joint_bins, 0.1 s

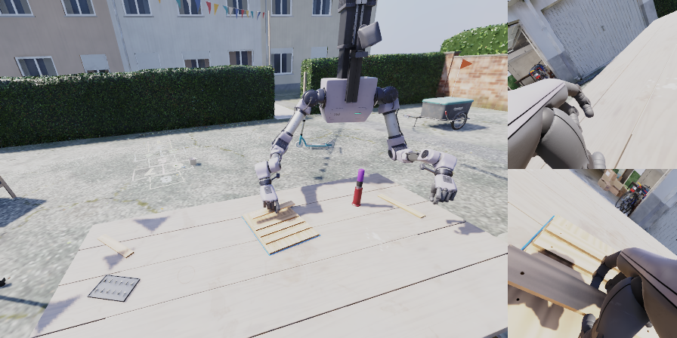R joints 10 33 83 50 -60 -25, 525 -454 45, 2 3 -100, 95 31 2, 19, tips 15 24 108, 23 70 109, 5 45 63, -12 43 56, -28 40 51. L joints 11 15 100 37 -61 -14, 580 271 124, 23 -24 -94, -91 28 -29, 30, tips 15 -15 108, 24 -78 110, 5 -43 74, -11 -40 66, -27 -38 59. Torso joints 469. Base. Camera 1526 -446 734, -91 -9 -41, -8 100 -5

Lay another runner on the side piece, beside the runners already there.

127 128 128 126 129 128 11 128 128 128 128 128 128 128 128 128 128 128 128 128 128 128 128 128 128 128 127 127 82 128 128 128 128 128 128 128 128 128 128 128 128 128 128 128 128 128 128 128
